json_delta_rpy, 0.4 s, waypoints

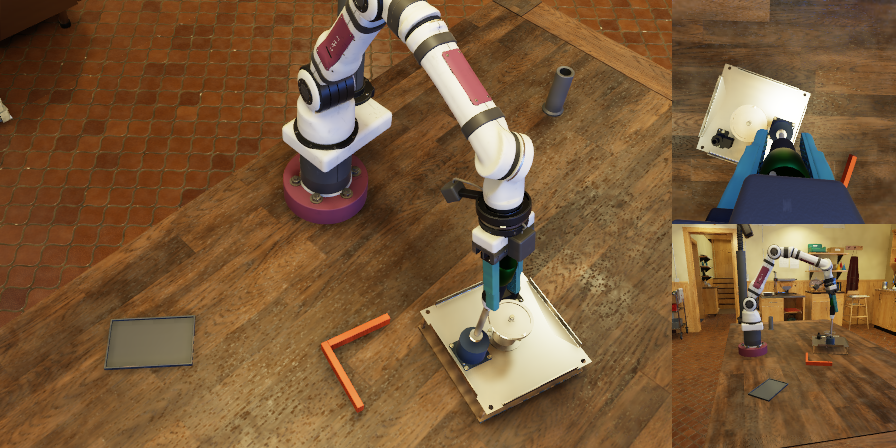R 463 -96 1014, 26 -2 -97, -6 -100 0, 34. Camera 673 -657 1880, -42 44 -79, 70 71 2

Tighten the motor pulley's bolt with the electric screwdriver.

{"arm": {"position": {"x": -0.4, "y": -0.3, "z": -2.1}, "rotation": {"roll": -0.1, "pitch": -0.1, "yaw": 0.3}, "grip": 0.00}}
